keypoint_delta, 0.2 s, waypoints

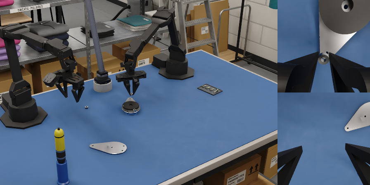R -273 812 1556, 5 100 4, 77 -1 -64, 66. L -28 966 1912, 1 100 0, -94 1 -35, 15. Camera 1016, 0 45 89, 100 -1 0

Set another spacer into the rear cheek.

R501501499498498502498500502 L494511497505501502496501499
